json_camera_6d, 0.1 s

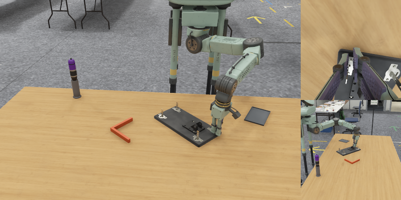R 305 137 1277, -1 81 58, -67 42 -61, 9. Base. Camera 788, -1 -87 -50
{"arm": {"position": [0.305, 0.137, 1.277], "rotation": [0.740, 0.397, -0.542, -0.672, 0.424, -0.607], "gripper": 0.009}, "base": [0.000, 0.000, 0.000]}

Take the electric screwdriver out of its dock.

{"arm": {"position": [0.304, 0.134, 1.275], "rotation": [0.740, 0.398, -0.543, -0.673, 0.423, -0.608], "gripper": 0.021}, "base": [0.000, 0.000, 0.000]}
